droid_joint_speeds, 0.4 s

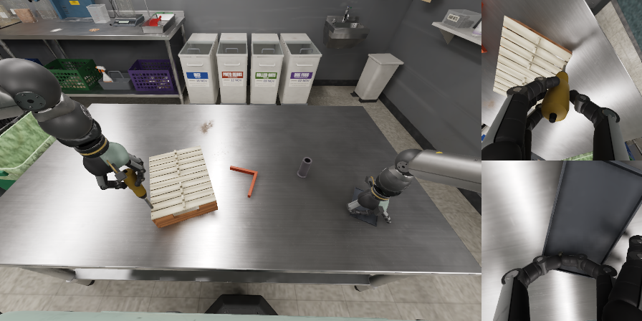R joints 91 62 -127 88 -54 1 -146, 481 -460 3, 0 0 -100, -12 -99 0, 0, tips 0 -9 129, 23 100 131, 0 6 131, -23 100 131. L joints 132 65 -127 125 -77 11 101, 444 331 257, 10 -3 -99, -69 72 -9, 30, tips 0 19 144, 23 -12 144, 0 -29 146, -23 -14 145. Torso joints 740. Base. Camera 132 1 704, 66 1 -75, 2 -100 0

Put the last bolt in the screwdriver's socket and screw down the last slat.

[0.02, 0.01, 0.01, 0.02, -0.03, 0.00, 0.01, 1.00, 0.000, 0.006, -0.004, 0.000, -0.017, 0.014, 0.000, -0.009, -0.004, 0.000, -0.017, 0.014, 0.01, 0.00, 0.01, 0.00, -0.01, 0.01, 0.00, 0.88, 0.000, 0.000, 0.000, 0.000, 0.002, -0.003, 0.000, 0.000, 0.000, 0.000, 0.000, 0.000, 0.000, 0.000, 0.000, 0.000]
